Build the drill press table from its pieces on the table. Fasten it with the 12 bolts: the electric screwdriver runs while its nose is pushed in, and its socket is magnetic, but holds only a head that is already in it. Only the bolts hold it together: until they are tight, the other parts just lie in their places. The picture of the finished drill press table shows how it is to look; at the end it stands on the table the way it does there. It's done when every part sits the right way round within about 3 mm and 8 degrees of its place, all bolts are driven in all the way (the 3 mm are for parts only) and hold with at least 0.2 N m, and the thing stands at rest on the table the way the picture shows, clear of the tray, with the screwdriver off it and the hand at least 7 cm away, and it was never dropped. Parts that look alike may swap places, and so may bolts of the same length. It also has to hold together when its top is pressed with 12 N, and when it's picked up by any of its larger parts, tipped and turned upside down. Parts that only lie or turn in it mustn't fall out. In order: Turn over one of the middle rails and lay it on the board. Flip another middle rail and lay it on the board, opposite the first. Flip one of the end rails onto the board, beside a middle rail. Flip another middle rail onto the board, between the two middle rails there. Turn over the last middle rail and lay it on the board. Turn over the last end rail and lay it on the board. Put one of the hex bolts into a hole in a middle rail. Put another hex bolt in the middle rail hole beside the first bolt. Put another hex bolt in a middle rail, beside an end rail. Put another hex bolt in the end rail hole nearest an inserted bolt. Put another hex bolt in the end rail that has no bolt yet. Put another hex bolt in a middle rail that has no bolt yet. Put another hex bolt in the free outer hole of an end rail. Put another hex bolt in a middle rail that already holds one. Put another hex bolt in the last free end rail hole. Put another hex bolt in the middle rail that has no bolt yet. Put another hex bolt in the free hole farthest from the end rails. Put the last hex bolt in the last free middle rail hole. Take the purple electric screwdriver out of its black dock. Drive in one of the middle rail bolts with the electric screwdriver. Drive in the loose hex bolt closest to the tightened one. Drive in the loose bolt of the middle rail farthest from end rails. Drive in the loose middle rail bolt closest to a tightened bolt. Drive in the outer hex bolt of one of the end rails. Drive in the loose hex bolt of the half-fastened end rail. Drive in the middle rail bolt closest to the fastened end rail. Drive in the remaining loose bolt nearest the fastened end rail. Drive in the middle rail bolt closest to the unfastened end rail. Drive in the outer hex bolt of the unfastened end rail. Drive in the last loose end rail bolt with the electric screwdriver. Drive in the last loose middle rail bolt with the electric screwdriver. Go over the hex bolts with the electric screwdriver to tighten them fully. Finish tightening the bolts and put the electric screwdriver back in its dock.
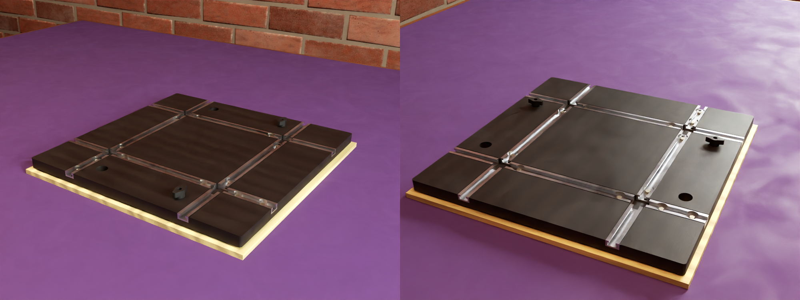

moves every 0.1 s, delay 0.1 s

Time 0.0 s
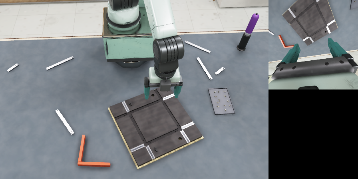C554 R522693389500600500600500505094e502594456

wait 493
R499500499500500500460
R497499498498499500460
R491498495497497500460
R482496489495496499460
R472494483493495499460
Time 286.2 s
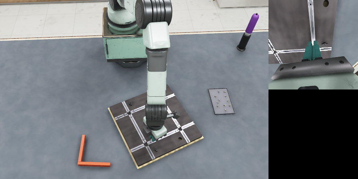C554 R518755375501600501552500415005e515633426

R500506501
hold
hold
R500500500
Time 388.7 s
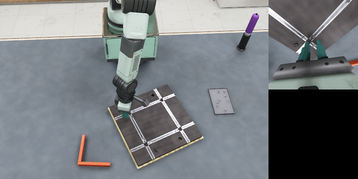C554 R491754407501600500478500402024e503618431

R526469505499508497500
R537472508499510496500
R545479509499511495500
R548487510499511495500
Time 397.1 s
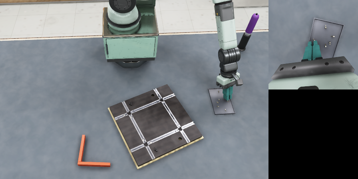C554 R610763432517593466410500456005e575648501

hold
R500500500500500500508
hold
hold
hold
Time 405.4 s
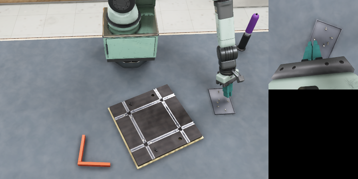C554 R609758433522592468418500442005e570636490

R491498502500492500500e471476434
R490492502499491500500
R485490501498490498500
R483494503498489497500
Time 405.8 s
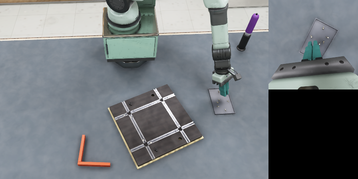C554 R603756434527591470427499432005e556628463

R479494502498488496500
R468493503497487496500
R460492503496487494500
R454493504495487492500
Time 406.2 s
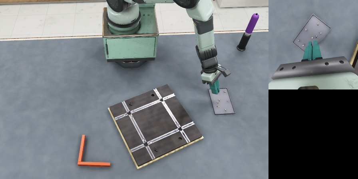C554 R592753434537588471439499421005e543625449

R453495505495488491500e450506462
R451496505495490490500
R452497505495491490500
R453498504494491489500
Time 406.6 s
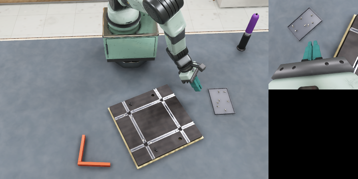C554 R572750436553580471453500412005e521627431

R453499503494492487500e441528471
R456500504494493486500
R457501504494493486500
R458502504494493485500e431537488
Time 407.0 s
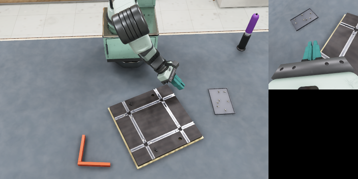C554 R550748438573562472464500407005e488642417

R461503504495494484500
R465503503495494484500
R468504503495494484500e447531506
R472505503496494484500
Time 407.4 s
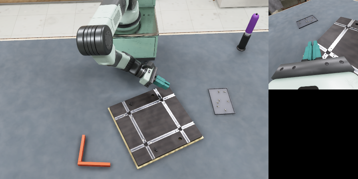C554 R536749439587542474471500404005e466653417

R479506503496495486500
R485508502497496488500
R491509502498497491500
R496510501
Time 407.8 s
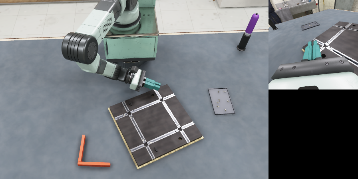C554 R528752440595521479478500402005e450668420

R500508501
hold
R500501500
hold
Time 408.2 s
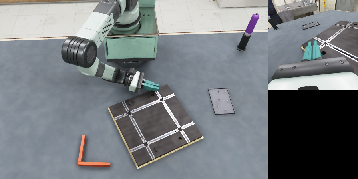C554 R527754441595521479479500402005e450670420

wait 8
R500501500
hold
R499502499
R499503499
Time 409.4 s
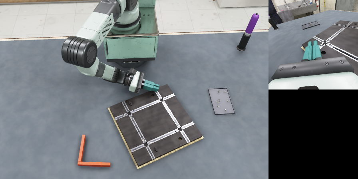C554 R527754440595521479479500402005e450670420

R500503500
R500502500
R500502500
R500502500
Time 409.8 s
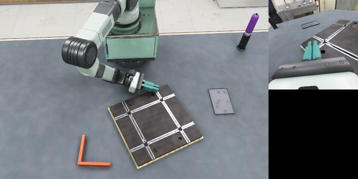C554 R527756440595521479479500402005e450671420

R499502500
hold
R500501500
R500501500
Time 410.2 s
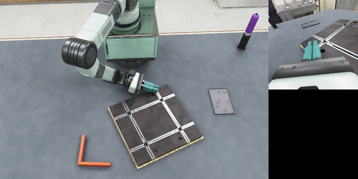C554 R527756440595521479479500402005e450672420

hold
hold
hold
hold
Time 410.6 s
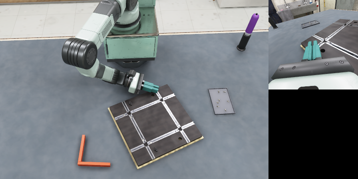C554 R527757440595521479479500402005e449672420

hold
hold
hold
R500500500500500500516
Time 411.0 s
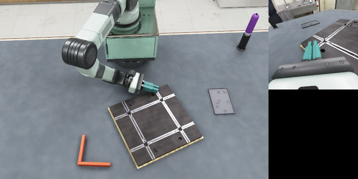C554 R527756440595521479479500402005e450672420

hold
hold
hold
hold
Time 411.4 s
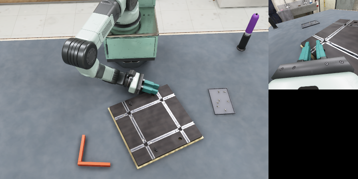C554 R527757440595521479479500402021e449672420

hold
hold
hold
hold
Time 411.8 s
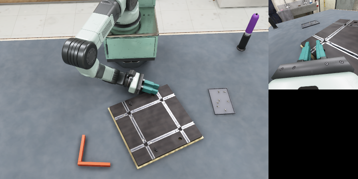C554 R527757440595521479479500402021e450672420

hold
hold
hold
hold
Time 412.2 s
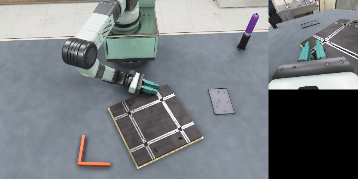C554 R527757440595521479479500402021e450672420

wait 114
R500500500500500500503
R500497500
R500493500
R507490495500502501495
R518489489500505502500
R529491484501507503500e518492493
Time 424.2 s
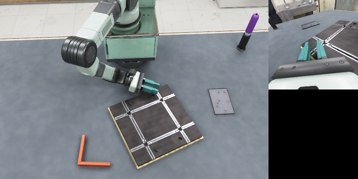C554 R529753439595522477476499403021e451669420

R538493480501507503500
R544495478501507503500
R547497479501508504500e536499490
R549498482501508504500
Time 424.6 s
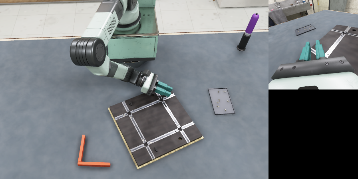C554 R546751430591527467466500406019e464667415

R550499485501507503500e543502492
R549500489502506503500
R551500492502507503500e547504496
R550501495501507503500
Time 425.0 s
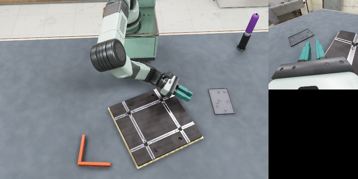C554 R568750424586532459457500410019e483668413

R550501498501507503500e548505502
R550501501502507503500
R549502506502507503500
R549503509502507503500e550509511
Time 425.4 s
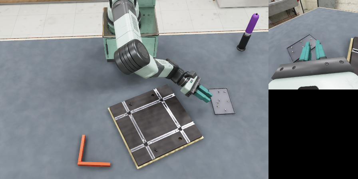C554 R588751423580536452449500414019e499670414

R544505509502507503500
R536509508502507502500
R526512507501506502500
R515512504501504502500
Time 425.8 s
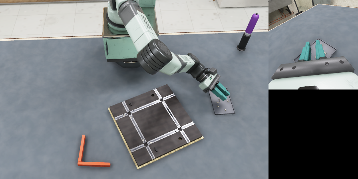C554 R609754427572541445439500421019e521677420

R505510502
R501507501
R500503500
hold
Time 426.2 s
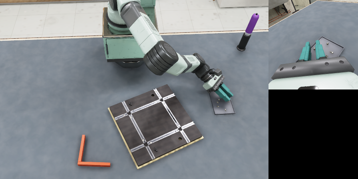C554 R611758428571542443437500422019e523680421

hold
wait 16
R500500500500500500490
R500501500
R500503500
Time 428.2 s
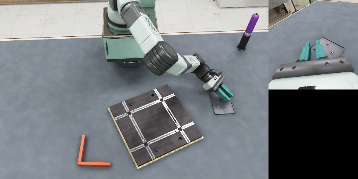C554 R611758428571542443437500422009e523680421

R500505500
R500505500
R500504500
R500504500
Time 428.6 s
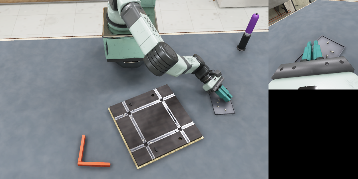C554 R611760428571542443437500422009e523681421

R500503501
R500502501
R500501500
R500501499
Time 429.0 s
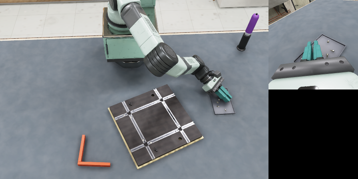C554 R611761428571542443437500422009e523682422

R500501500500501500500
hold
hold
hold
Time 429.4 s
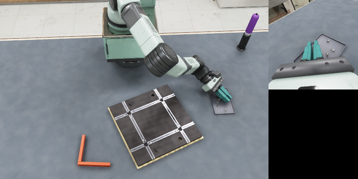C554 R611761428570542443437500423009e523683422

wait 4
R500500500500500500503
R500500500500500500503
R500500500500500500495
hold
R500500500500500500497
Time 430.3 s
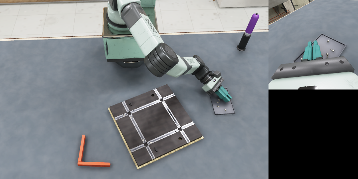C554 R611761428570542443437500423006e523683422

hold
hold
R500500500500500500508
hold
hold
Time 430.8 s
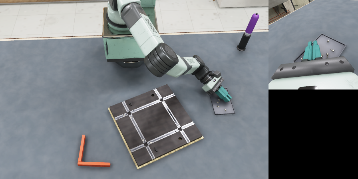C554 R611761428570542443437500423005e523683422

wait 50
R500499500
R500495500
R500491499500499501500e500488499
R497487497503497504500
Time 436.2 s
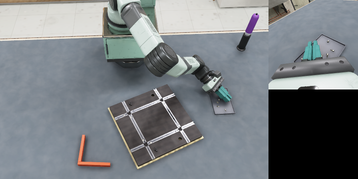C554 R611760428570542443437500423005e523680421

R492486495506496507500
R483486490508494510500
R476488486509493512500
R471490484509492514500
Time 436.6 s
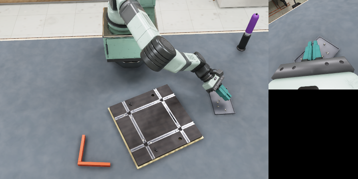C554 R606754425568555452443500418005e515664418

R468493483509492515500
R465495481509493514500
R462497480508493514500
R461497480508492515500
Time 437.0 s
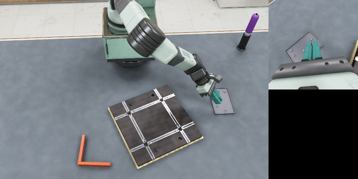C554 R591751417559574468452500412005e505644419

R461497479507493515500
R461499480507493515500
R462501481506493515500
R464501481506492515500
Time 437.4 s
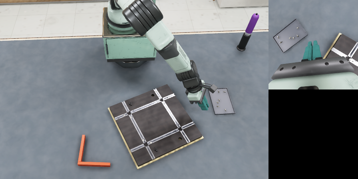C554 R574750408544588482463500407005e508627427

R466501481505492516500
R467502481504493516500e540492523
R468503482504493516500
R471506484504493516500
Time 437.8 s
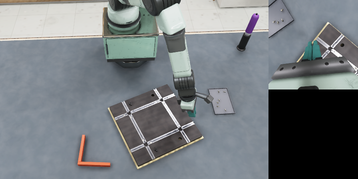C554 R559751400524597493473500404005e523622436

R476507487503493516500
R483509491502494514500
R490510495502495510500
R495511498501497506500
